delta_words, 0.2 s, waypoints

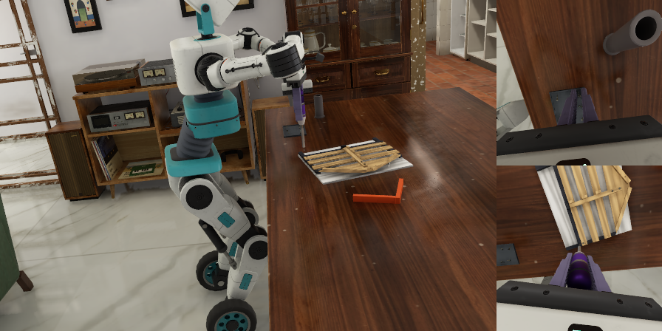R 122 489 1633, 0 100 0, -26 0 -96, 35. L 151 630 2052, 0 100 0, 100 0 -3, 12. Base. Camera 663, -5 37 93, 99 13 0

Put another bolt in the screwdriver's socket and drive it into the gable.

R right 1 down 7 tipaway 0 close 35 L right 0 tipaway 0 B500500500
